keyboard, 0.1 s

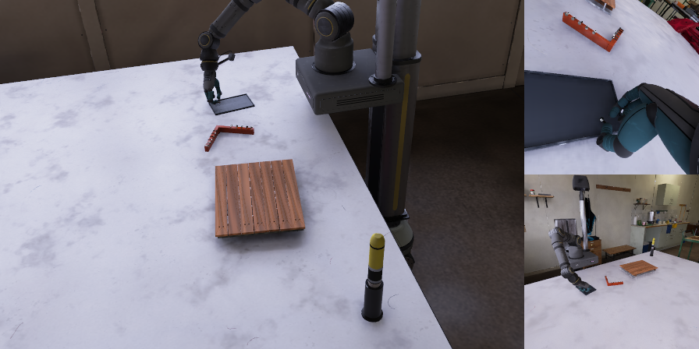R -229 1033 1864, 24 97 2, -38 11 -92, 5, tips 15 27 91, 15 52 92, 5 37 63. Base. Camera 1802, -4 59 80, 100 6 0

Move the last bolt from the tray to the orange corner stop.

> f1 x1
